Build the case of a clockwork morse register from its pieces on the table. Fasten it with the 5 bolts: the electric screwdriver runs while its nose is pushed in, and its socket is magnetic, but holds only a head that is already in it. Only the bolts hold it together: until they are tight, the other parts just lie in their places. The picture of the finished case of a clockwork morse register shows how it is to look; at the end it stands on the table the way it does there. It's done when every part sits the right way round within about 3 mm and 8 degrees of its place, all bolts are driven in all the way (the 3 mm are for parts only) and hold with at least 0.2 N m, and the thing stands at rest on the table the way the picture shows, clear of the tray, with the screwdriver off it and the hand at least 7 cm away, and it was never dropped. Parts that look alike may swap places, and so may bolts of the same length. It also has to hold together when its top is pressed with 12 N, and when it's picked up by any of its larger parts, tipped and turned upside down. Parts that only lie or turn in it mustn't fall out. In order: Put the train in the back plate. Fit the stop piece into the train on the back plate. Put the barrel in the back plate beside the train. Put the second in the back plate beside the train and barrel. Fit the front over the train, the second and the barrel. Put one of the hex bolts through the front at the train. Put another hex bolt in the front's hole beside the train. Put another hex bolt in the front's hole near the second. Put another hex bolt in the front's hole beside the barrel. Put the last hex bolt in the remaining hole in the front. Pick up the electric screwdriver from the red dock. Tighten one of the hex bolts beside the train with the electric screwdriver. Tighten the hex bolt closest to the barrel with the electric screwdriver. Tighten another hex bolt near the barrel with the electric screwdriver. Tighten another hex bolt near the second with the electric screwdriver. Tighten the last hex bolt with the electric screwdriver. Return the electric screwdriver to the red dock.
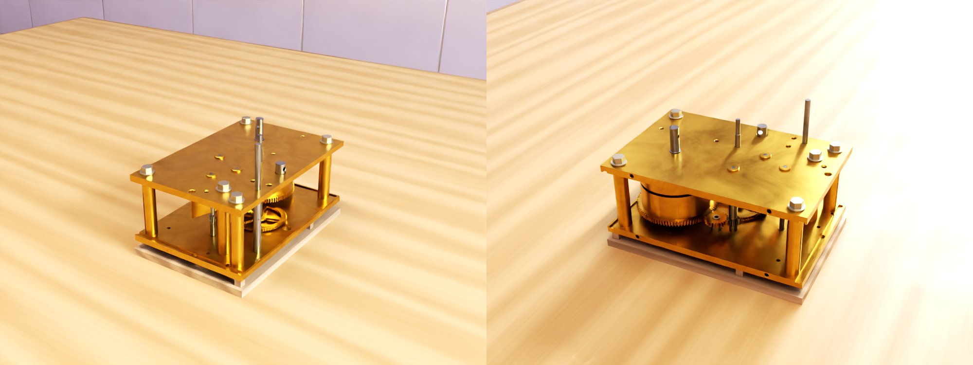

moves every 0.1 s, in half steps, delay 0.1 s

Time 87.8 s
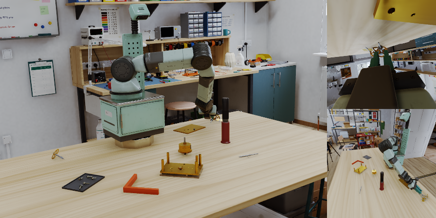C513 R565650823524555580404500529016e543553728

R503514508
R500508504
R502504502
R502504500
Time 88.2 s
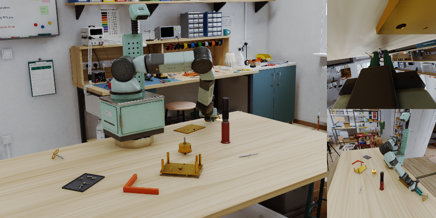C513 R566654825524555580404500529016e544556730

R500502500502500500500
R500502502
hold
hold
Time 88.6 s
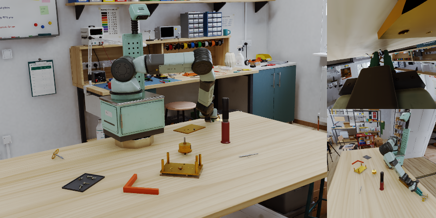C513 R566655825524555580404500529016e544557729

R500500500500500500484
hold
hold
hold
